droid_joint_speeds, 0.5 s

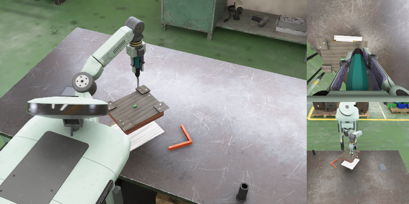R joints -41 117 79 59 71 112 -86, 801 80 341, -1 0 -100, 88 -47 -1, 27. Torso joints 617. Base. Camera -470 -560 1448, 67 29 -69, 39 -92 -1

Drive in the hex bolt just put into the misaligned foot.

[0.01, 0.01, 0.00, -0.02, 0.00, 0.01, 0.00, 1.00, 0.000, 0.000, 0.000, 0.000]
